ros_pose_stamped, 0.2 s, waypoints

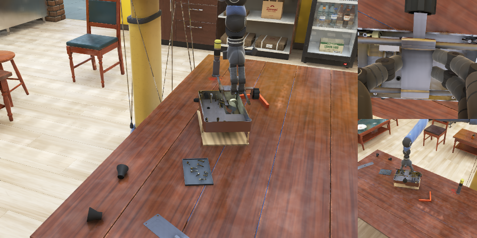R 642 -796 192, 7 4 -100, 38 -92 -1, 42, tips 0 -33 176, 15 32 178, -15 31 178. Base. Camera 876 -2095 757, -30 82 -48, 94 35 1
pose: {position: {x: 0.6418, y: -0.7963, z: 0.1915}, orientation: {x: -0.980, y: -0.194, z: -0.038, w: 0.011}}
gripper: {position: 0.0424}
thumb: {thumb_x: 0.0000, thumb_y: -0.0335, thumb_z: 0.1764}
index: {index_x: 0.0152, index_y: 0.0315, index_z: 0.1782}
middle: {middle_x: -0.0152, middle_y: 0.0314, middle_z: 0.1777}
base: {forward: 0.0000, left: 0.0000, turn_left: 0.000}

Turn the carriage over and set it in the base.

pose: {position: {x: 0.6400, y: -0.7946, z: 0.1592}, orientation: {x: -0.980, y: -0.195, z: -0.043, w: 0.008}}
gripper: {position: 0.0279}
thumb: {thumb_x: 0.0000, thumb_y: -0.0113, thumb_z: 0.1698}
index: {index_x: 0.0152, index_y: 0.0137, index_z: 0.1724}
middle: {middle_x: -0.0152, middle_y: 0.0147, middle_z: 0.1729}
